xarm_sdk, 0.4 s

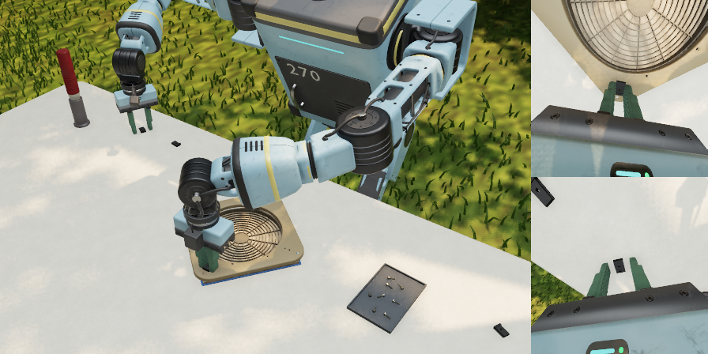R 285 -501 12, 0 0 -100, 88 -48 0, 36. L 606 39 41, 0 0 -100, -10 99 0, 15. Base. Camera 1142 593 837, -64 -48 -61, -59 81 -2
right.set_servo_cartesian([285.1, -500.6, 12.1, -179.9, 0.0, 61.2])
right.set_gripper_position(275)
left.set_servo_cartesian([606.5, 38.6, 40.7, -179.9, -0.1, -174.2])
left.set_gripper_position(117)
base.move(0.0, 0.0, 0.0)

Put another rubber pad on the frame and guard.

right.set_servo_cartesian([285.3, -500.7, 12.1, -179.9, 0.1, 61.2])
right.set_gripper_position(0)
left.set_servo_cartesian([606.0, 38.5, 39.6, -179.9, -0.1, -174.3])
left.set_gripper_position(2)
